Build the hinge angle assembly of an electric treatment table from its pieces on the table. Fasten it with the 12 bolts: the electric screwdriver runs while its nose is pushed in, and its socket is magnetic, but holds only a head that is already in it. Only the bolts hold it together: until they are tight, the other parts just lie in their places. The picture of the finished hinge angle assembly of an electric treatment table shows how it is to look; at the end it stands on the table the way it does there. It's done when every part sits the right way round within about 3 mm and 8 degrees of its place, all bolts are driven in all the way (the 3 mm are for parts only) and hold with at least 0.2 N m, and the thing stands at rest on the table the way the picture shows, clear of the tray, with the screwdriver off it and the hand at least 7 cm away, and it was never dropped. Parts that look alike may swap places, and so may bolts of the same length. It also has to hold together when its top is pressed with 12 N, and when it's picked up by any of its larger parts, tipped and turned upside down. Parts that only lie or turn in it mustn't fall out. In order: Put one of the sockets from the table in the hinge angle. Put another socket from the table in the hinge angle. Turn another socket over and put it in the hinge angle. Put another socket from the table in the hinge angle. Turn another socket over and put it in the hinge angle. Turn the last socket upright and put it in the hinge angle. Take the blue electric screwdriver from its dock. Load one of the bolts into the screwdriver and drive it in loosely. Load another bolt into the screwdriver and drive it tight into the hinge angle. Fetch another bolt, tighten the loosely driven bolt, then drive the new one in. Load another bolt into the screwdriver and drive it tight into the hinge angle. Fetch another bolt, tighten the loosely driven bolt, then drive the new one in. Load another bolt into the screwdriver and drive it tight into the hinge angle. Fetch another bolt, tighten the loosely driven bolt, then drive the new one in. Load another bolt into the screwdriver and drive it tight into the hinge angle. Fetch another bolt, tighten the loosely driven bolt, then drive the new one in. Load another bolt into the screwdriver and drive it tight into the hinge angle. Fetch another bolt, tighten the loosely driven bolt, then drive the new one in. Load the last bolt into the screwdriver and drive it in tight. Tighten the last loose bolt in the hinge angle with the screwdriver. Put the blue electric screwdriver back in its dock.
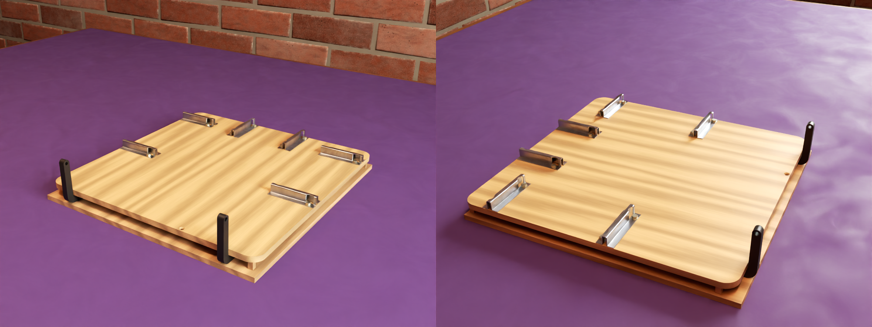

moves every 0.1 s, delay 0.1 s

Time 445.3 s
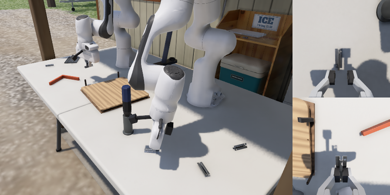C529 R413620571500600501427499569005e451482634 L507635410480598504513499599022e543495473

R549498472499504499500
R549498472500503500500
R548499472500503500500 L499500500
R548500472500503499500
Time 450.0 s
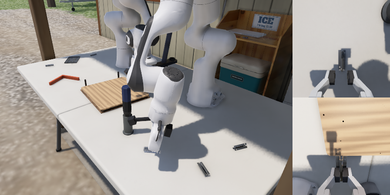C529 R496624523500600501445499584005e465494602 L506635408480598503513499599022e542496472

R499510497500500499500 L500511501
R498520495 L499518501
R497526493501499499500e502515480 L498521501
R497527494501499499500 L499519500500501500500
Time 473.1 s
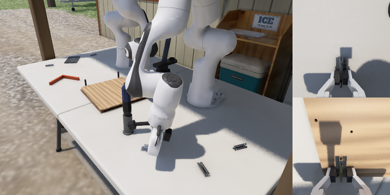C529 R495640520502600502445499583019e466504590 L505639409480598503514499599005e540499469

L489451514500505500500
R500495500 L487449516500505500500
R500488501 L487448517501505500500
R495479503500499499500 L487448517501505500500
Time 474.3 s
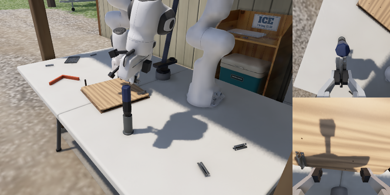C529 R469630537507599507429500570072e456492606 L486582437482598509542499591005e575481504

R455502530504491497500 L474494549501513501500
R454502530504491497500 L476501549501513501500
R454502531504490498500 L477505549500514500500
R455501531504491498500 L479514548500513500500
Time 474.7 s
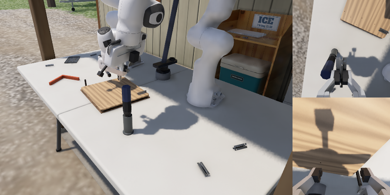C529 R451630550511599513420501559072e451489613 L476581458484598513558499581005e577481507

R456501531505491498500 L480523545500512500500
R456501531505491499500 L484533541501511500500
R455501530504490499500 L487539537501510500500
R455501530504490499500 L490543533501509501500
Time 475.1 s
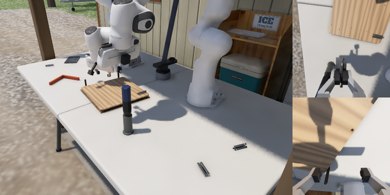C529 R433631563511597520412500547072e447487618 L469591476487598515572499570005e571481507

R455501531505491499500 L490545531500508501500
R455501530504491499500 L492547528500507500500
R454501530504490499500 L492547525500506500500
R454501530505490499500 L493543521500505501500
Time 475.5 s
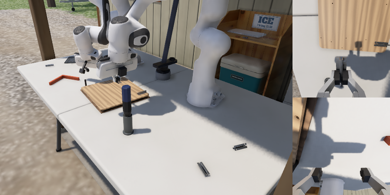C529 R414631576511596526406501534072e443487621 L465610489489598517579499561005e557483504

R454501530505491500500 L495536517500505501500
R454501529505491500500 L497527512
R454501529505491500500 L498518508500502500500
R454501530504490500500 L499509505
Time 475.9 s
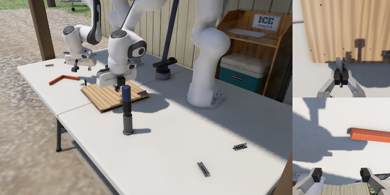C529 R395632588508594534402501521072e437488623 L463623495489598518583499556005e543487503

R455500531504490500500
R454500531505490501500
R454501530505491501500 L500500500
R454501530505491501500
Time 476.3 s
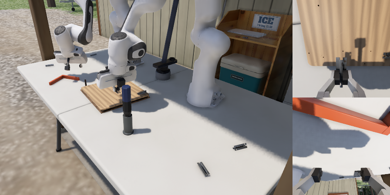C529 R377632601503592540400501506072e430490625 L463625496489598518583499556005e541488502

R454501530504490501500
R454501531504490501500
R454501531505490501500
R454501529505490502500
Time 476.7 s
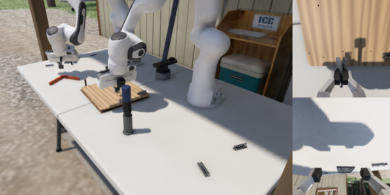C529 R358632614498589545400501492072e423493626 L463625496489598518583499556005e541488502

R454501529504490502500
R454501529504490502500
R453500529504490502500
R454501529504490502500
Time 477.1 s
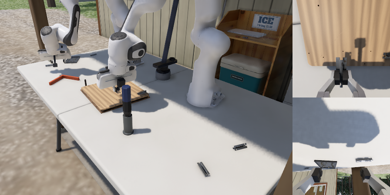C529 R337633628489586550403501476072e413499627 L463625496489598518583499556005e541488502

R455501529504491503500
R460502525504492503500
R466501521503493502500
R476501515502494502500
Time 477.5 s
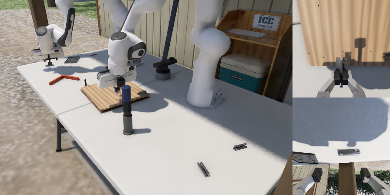C529 R321633639481583552406501465072e406504628 L463625496489598518583499556005e541488502

R484500510501496502500
R491500505
hold
hold
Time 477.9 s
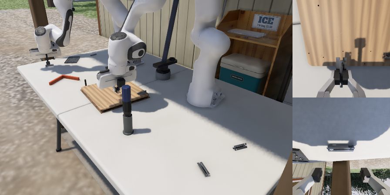C529 R317633642478582552408500462072e404506628 L463625496489598518583499556005e541488502

hold
hold
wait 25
R500503500 L500504499
R501508500500499500500 L500511499
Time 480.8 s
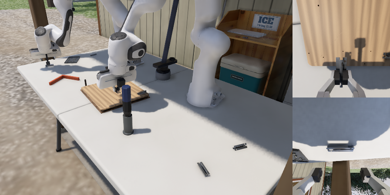C529 R317633642478582552408500462072e404506628 L463625496489598518583499556005e541488502

R501514499 L500520499
R501517498500499500500 L500526499
R501517498 L501526499
R501514500500499500500 L501521500
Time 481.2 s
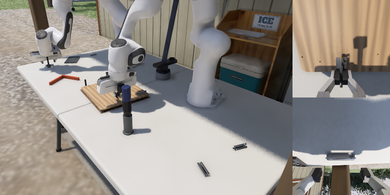C529 R317639641478582552408500460072e402509627 L463634496489598518583499555005e534492500

R500511501 L500515499
R500509501 L500511499
R500506500 L500507500
L500504500
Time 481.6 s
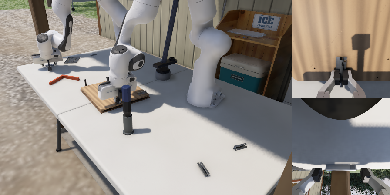C529 R317644641477582552408500460072e400512626 L463639496489598518583499555005e528496498

L500502500
R500499500500500500460
R500500500500500500460
R500500500500500500460
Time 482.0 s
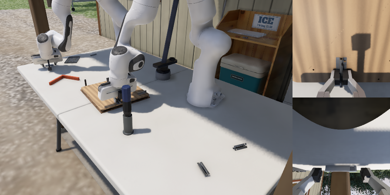C529 R317644641477582552408500460066e399512626 L463640496489598518583499556005e527497497

R500500500500500500460
R500500501500500500490
R500500501500500500490
R500500500500500500490
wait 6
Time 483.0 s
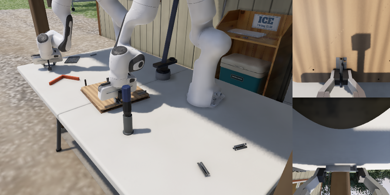C529 R317644641477582552408500460057e399512626 L463640496489598518583499556005e527497497

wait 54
L499501501
hold
hold
hold
hold
hold
hold
hold
hold
hold
hold
hold
hold
hold
hold
hold
hold
hold
hold
hold
hold
hold
hold
hold
hold
hold
hold
hold
hold
hold
L500501500500500499515
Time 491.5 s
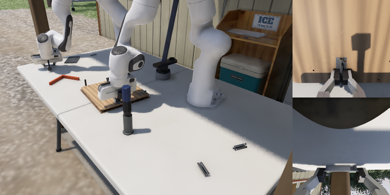C529 R317644641477582552408500460057e399512626 L463640496489598518583499556005e527497498

R500496500 L500501500500500499513
R500489500
R503478495499500499500
R508469487496500498500
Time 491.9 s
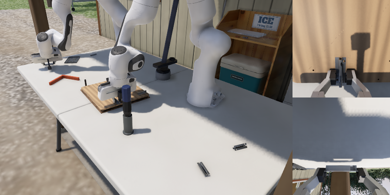C529 R317641641477582552409500460057e400511626 L463640496490598517583499556018e527497498

R514464477493499497500
R519463470491498495500
R522464465490498494500 L500496500
R523464464489499494500 L499489501
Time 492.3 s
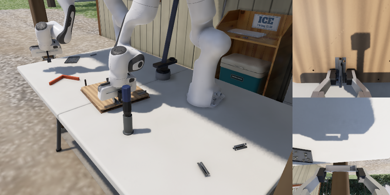C529 R323626631480588543410500457057e410500630 L463640496490598517583498556018e527497498

R523464463488499494500 L498478500501498500500
R523464464488498494500 L498471499503495498505
R523464464489498494500 L496473497505491495500
R523464464489498494500 L494483497507488492500
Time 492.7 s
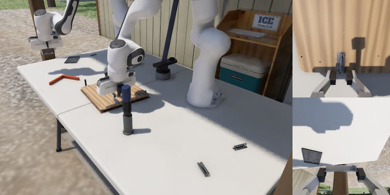C529 R333611616486595527411500455057e423490635 L462631496491598520580496560023e533492500

R523464463489498493500 L493491496509486491497
R523465463489498493500 L492492496510485492500
R524467461488498493500 L491492497510485493500
R525468460488498493500 L490492497510485493500
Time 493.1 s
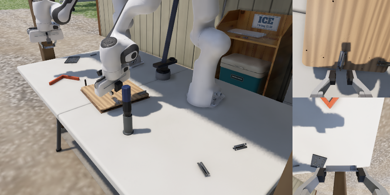C529 R342597601494599512412500453057e436485637 L459627494497595531565478573020e535491499

R527471457488498492500 L490492496511485493500
R528474456487498492500 L489490497511486494500
R529477455486498492500 L489490498511486495500
R528479454486497492500 L488489498512486495500
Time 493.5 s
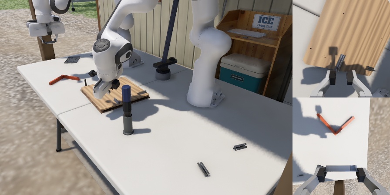C529 R353585584503600494413500450057e445483638 L455623494499590544545461580020e534492496

R529484453486497491500 L488489497513486495500
R531487452486497490500 L487489497513486496500
R532491452486497490500 L487488497513486496500
R532493452486497491500 L486487497513486497500
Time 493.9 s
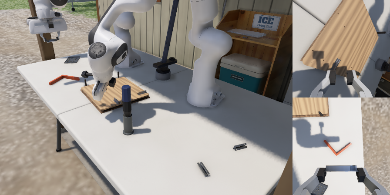C529 R365578564516596476415500447057e449482638 L449618493494581559525444579020e533494493

R531497452486498491500 L485486496514486498500
R531499452486498490500 L485486496514486498500
R531503453486497490500 L484485495514487498500
R531506452485497490500 L484484495514487499500
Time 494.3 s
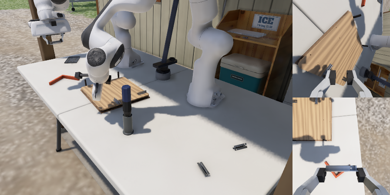C529 R377577545528587459417500444057e448483635 L443612491484568571507429570020e532495490

R531508452486498490500 L484483494515487500500
R530509453486498490500 L483482494515487501500e498503495
R531511453486498490500 L483481494515487501500
R530514454487498490500 L483481494515487501500
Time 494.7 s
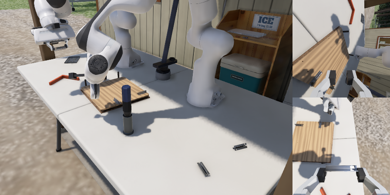C529 R390580525541573445419500441057e443485629 L436605489470552580494416553020e531496487

R531515454487497490500 L483480491514487502500
R529515455487498490500 L482479490514487503500
R527514460489498490500 L483478490515487504500
R523512466491499492500 L483478490515488505500
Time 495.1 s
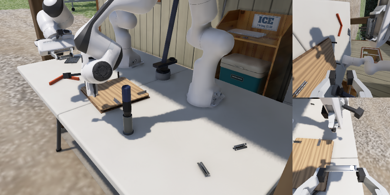C529 R402586507552556435422500438057e436490619 L429596486454535582488406533020e531497484

R516509475493499494500 L483479490514488505500
R511506483495499496500 L482481492513489505500
R505504491497500497500 L482488501509492504500
L482497513504496502500
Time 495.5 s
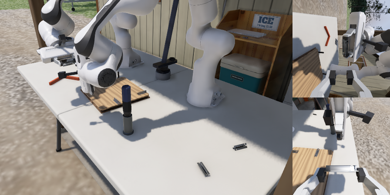C529 R408589497557546431423500436057e430495613 L421588482439515578491401512020e531498482

R500501499 L484502518
L488503515
L494501508
R500500500 L498500504
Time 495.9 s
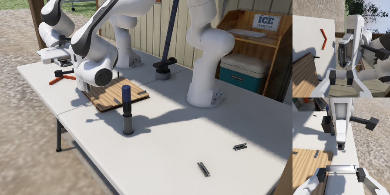C529 R408590497557545431423501437057e430495612 L415588488438513577492401510020e529500483

hold
hold
hold
L500500500
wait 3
L499500501
L495501505501500500500
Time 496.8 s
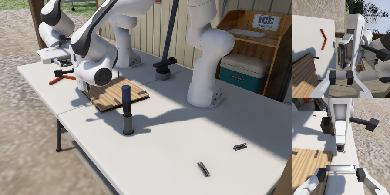C529 R408590497557545431423501437057e430495612 L415588489438513577492401510020e528500483

L490502511
L487504516501500499500
L486503517
L488503514
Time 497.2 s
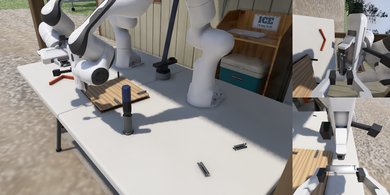C529 R408590497557545431423501437057e430495612 L411589493438513577491401509020e526501483

L492501509500499500500
hold
hold
hold
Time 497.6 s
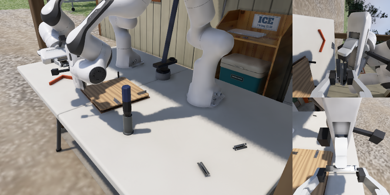C529 R408590497557545431423501437057e430495612 L408589497437513577491401509020e524502484

L500500500500500500480
hold
hold
hold
hold
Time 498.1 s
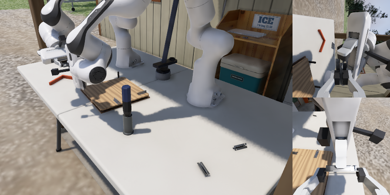C529 R408590497557545431423501437057e430495612 L408589497437513577491401509005e524502484

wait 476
R500500500500500501517
hold
hold
hold
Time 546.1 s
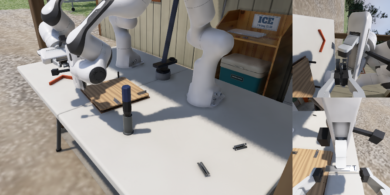C529 R408590497557545431423500437074e430495612 L408590497437513577491401509005e524502484

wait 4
R500499501 L500500499
R497494504 L504499495
R493489508 L509497490499500499500
R487483514 L514490487495500496500
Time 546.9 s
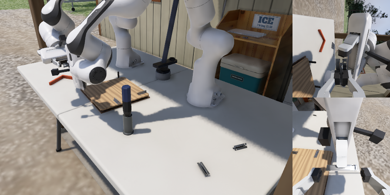C529 R408589497557545431423500437074e430495613 L409589496437513577491401509005e525502484

R482481521501501500460 L517484489491501493500
R474487528503504502460 L517479493488502490500
R470499533505506502460 L517478497486502488500
R467510537507507503460 L515476499485502488500
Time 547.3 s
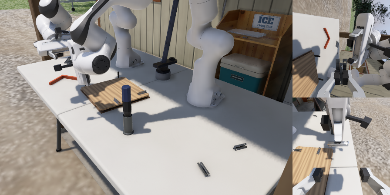C529 R400582506554547430421500439063e433491619 L415584491440526575482404519005e532495488

R465516538508507503500 L515477500484502488500
R465518538508508503500 L515482500484502488500
R465520538508508502500 L515488500485502488500
R466519539509509502500 L515497499485502488500
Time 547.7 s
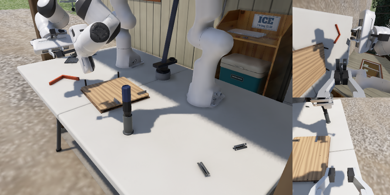C529 R386588521545556430415503448023e434489623 L422575491448552568467415540005e543488495

R467518539509509502500 L515505499484502488500
R469517540509509502500 L516514498484502489500
R470518542509509502500 L516520498484502489500
R472518544509509502500 L515527498485502489500
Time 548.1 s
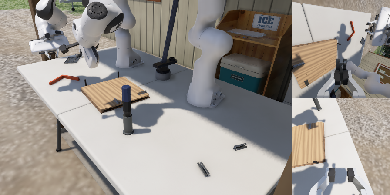C529 R371596540533567433408507462023e431489627 L429578490461575553455434560005e548485500

R474518545509509501500 L515531499484501489500
R477517546509509501500 L516537499484501488500
R477516548509509501500 L515539498484501489500
R479515549509509501500 L515544497484502489500
